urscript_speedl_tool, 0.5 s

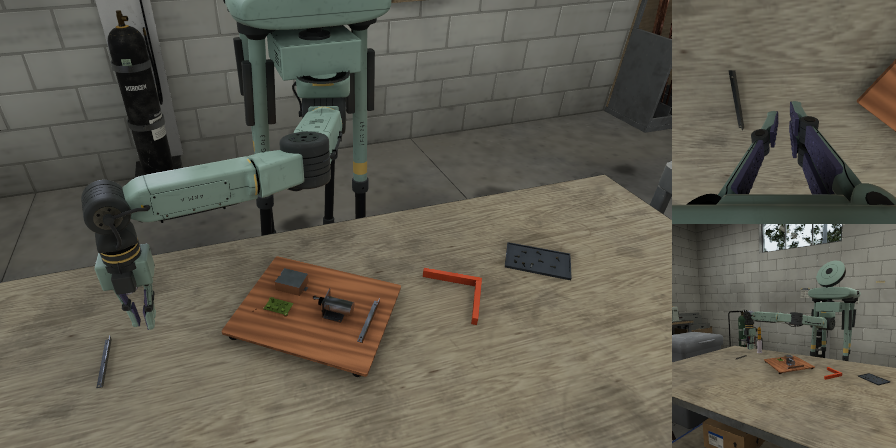R -374 678 658, 0 100 0, 98 0 22, 14. Base. Camera 779, -1 58 81, 100 1 0

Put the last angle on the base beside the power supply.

speedl(in_tool([0.000, 0.000, 0.000, 0.00, 0.00, 0.00]), a=5)
rq_move(224)
set_base([0.000, -0.151, 0.003])
